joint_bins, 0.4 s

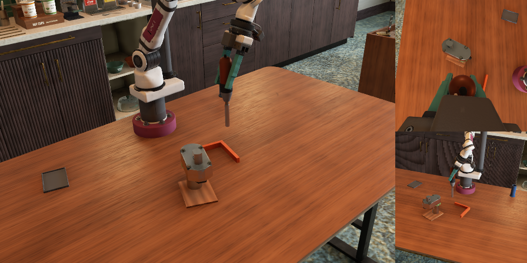R joints -12 28 69 -59 111 71, 430 -4 319, -3 -40 -91, -100 6 1, 36. Camera 1208 -676 737, -70 52 -49, 61 79 -5

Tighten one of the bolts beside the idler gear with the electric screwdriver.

159 124 132 128 121 120 0
